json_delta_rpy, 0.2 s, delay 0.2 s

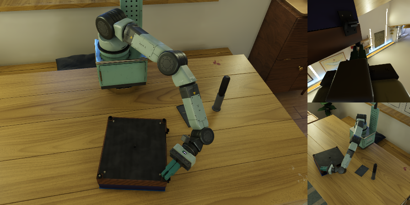R 661 94 115, 55 -81 -17, 83 56 1, 6. Camera 1063 -76 973, -66 17 -73, 20 98 5

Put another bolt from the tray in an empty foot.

{"arm": {"grip": 0.23}}
